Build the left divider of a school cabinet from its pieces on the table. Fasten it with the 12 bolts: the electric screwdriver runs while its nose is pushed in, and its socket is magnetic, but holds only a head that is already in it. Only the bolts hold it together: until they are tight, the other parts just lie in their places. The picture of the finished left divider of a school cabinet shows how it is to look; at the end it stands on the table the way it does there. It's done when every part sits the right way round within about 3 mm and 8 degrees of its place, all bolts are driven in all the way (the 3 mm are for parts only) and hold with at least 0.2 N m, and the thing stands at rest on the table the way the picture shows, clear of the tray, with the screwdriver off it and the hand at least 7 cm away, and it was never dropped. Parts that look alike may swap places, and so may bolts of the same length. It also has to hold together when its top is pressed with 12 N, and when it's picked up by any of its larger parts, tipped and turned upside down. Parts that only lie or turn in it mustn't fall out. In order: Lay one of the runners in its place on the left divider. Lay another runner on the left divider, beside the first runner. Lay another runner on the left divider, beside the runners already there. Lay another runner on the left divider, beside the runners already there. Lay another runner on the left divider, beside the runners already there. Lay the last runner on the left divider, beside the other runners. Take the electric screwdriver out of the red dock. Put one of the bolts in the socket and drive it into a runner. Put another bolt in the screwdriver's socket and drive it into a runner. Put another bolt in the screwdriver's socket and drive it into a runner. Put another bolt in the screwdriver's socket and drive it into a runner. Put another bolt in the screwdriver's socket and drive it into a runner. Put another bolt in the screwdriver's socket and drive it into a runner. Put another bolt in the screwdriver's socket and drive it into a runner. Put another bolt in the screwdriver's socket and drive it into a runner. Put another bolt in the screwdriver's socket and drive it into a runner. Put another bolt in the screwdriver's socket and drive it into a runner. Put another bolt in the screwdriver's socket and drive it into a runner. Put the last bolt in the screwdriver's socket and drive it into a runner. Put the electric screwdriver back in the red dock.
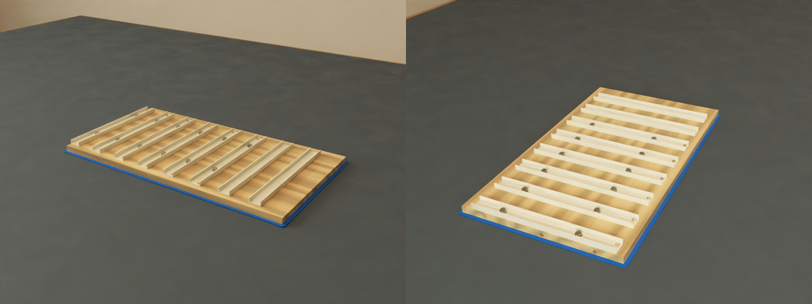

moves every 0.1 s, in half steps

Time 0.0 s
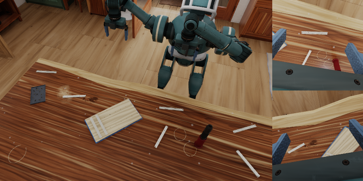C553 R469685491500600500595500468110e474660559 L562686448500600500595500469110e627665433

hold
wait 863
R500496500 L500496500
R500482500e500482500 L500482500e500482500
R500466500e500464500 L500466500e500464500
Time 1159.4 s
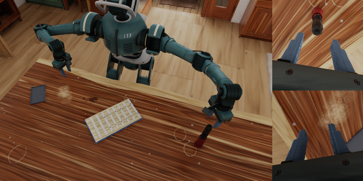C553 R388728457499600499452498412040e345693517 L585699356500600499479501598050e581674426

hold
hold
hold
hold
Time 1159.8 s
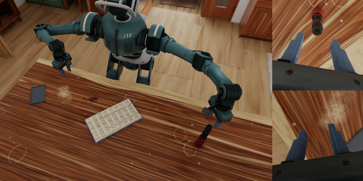C553 R388728457499600499452498412040e345693517 L585699356500600499479501598050e581674426

hold
hold
hold
hold
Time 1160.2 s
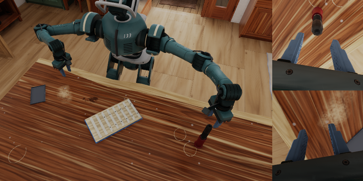C553 R388728457499600499452498412040e345693517 L585699356500600499479501598050e581674426

done
